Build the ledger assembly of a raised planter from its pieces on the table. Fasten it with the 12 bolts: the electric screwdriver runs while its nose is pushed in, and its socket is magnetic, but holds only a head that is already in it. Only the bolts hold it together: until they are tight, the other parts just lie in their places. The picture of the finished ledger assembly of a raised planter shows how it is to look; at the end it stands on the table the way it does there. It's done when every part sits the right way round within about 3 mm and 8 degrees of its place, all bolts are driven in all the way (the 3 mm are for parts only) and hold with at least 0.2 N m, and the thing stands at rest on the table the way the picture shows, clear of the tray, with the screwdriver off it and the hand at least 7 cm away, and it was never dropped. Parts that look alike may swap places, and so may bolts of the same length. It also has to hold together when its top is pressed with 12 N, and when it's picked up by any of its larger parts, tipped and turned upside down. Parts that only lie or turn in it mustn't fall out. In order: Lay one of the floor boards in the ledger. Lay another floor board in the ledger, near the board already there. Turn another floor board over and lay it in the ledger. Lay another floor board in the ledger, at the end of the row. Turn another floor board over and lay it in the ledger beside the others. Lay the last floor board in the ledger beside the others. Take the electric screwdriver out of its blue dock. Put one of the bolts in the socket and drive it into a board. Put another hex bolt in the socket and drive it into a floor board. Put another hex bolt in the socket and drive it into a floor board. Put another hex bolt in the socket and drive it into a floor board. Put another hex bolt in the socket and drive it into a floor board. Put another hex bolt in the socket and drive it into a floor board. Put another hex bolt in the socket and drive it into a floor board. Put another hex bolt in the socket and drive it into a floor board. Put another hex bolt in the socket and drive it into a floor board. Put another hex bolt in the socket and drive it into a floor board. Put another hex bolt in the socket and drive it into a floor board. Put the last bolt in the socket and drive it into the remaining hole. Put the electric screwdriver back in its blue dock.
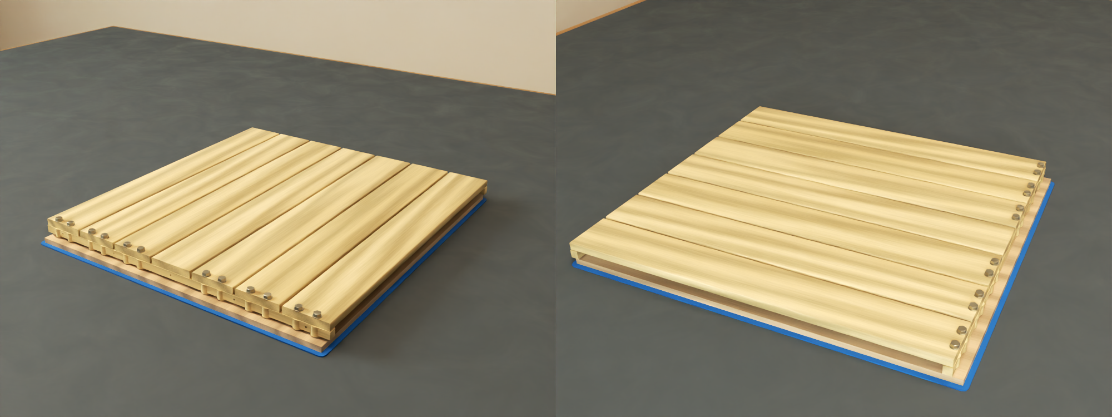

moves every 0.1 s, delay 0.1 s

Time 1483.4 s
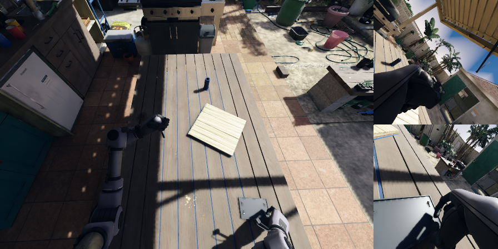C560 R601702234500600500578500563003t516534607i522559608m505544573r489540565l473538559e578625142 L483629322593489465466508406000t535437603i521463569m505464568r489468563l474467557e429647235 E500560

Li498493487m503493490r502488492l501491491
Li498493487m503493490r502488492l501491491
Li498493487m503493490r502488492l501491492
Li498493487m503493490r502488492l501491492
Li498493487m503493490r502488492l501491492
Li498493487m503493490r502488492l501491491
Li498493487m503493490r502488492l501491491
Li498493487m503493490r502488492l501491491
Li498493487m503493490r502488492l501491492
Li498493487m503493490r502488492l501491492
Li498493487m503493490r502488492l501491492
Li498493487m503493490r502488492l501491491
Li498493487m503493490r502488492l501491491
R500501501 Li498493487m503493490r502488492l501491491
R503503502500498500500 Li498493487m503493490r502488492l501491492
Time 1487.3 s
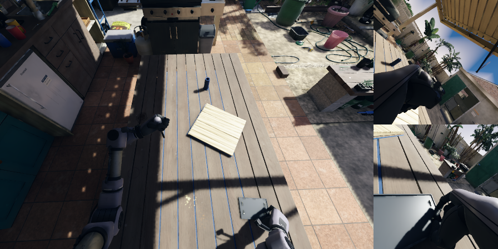C560 R602705235500600500575500566000t517538606i522557608m505544571r489540563l473538557e582624143 L483629323593489465466508406000t535437603i521463569m505464568r489468563l474467557e429647235 E500560

R500501500t500502500m500500497r500500497l500500498 Li498493487m503493490r502488492l501491491
Rt500503500i500498500m500500497l500500498 Li498493487m503493490r502488492l501491492
R500500500i500498500m500500497r500501497l500500498 Li498493487m503493490r502488492l501491492
Rt500503500i500498500m500500497l500501498 Li498493487m503493490r502488492l501491492
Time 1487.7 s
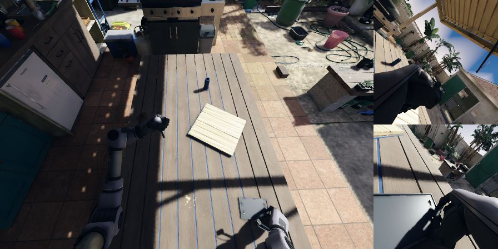C560 R602705235500600500575500566000t516541606i522554607m505544568r489540560l473538555e582624143 L483629323593489466466508406000t535437603i521463569m505464568r489468563l474468557e429647235 E500560

Ri500497499m500500497r500501497l500501498 Li498493487m503493490r502488492l501491492
Rt500503499i500497499m500500497r500501498l500501498 Li498493487m503493490r502488492l501491491
Rt500503499r500501498l500501498 Li498493487m503493490r502488492l501491491
Ri500497499m500501498r500501499 Li498493487m503493490r502488492l501491491
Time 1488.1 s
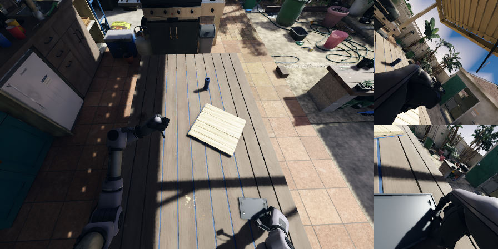C560 R602705235500600500575500566000t516541607i522554608m505544564r488542557l473539553e582624143 L483629323593489465466508406000t535437603i521463569m505464568r489468563l474467557e429647235 E500560

Rr500501499l500501499 Li498493487m503493490r502488492l501491492
R500499501l500501499 Li498493487m503493490r502488492l501491492
R500500501t501504498i500496498 Li498493487m503493490r502488492l501491492
R500501501 Li498493487m503493490r502488492l501491492
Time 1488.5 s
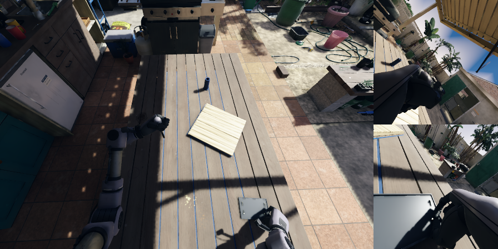C560 R602705235500600500575500566000t516541607i521554608m505545563r488543556l472540551e582624143 L483629323593489466466508406000t535437603i521463569m505464568r489468563l474467557e429647235 E500560

Li498493487m503493490r502488492l501491491
R500501500 Li498493487m503493490r502488492l501491491
Li498493487m503493490r502488492l501491491
Li498493487m503493490r502488492l501491492
Li498493487m503493490r502488492l501491492
R500500500 Li498493487m503493490r502488492l501491492
